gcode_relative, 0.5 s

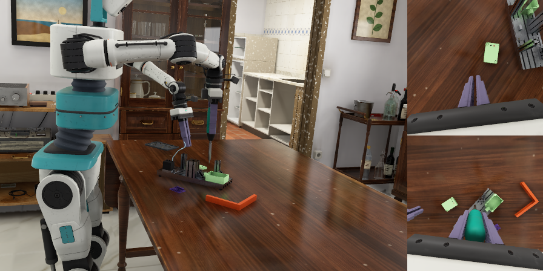R 496 74 966, 3 4 -100, 6 -100 -4, 37. L 420 331 840, 23 -21 -95, -51 -86 7, 7. Base. Camera 319 -1539 1292, 9 97 -21, 99 -8 7

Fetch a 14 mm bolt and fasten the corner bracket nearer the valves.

T1 G91 G1 X4.8 Y-2.3 Z-29.0 A-2.0 B1.4 C-2.6 S0.4
T2 G91 G1 X-20.7 Y59.3 Z-7.4 A6.8 B10.3 C46.2 S8.6
